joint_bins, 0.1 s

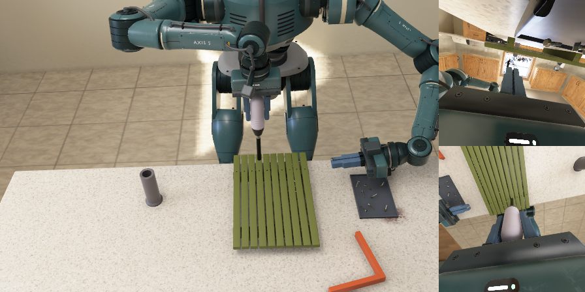R joints 107 18 -93 97 106 -91 76, 420 -18 246, 0 1 -100, 3 -100 -1, 34. L joints 26 56 -49 86 149 -65 73, 418 185 69, 3 -99 -14, 100 2 2, 2. Torso joints 343. Base. Camera 1299 -4 986, -72 -9 -69, -5 100 -8

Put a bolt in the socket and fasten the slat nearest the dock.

128 128 128 128 128 128 128 1 127 126 127 130 128 132 129 1 128 128 128 128
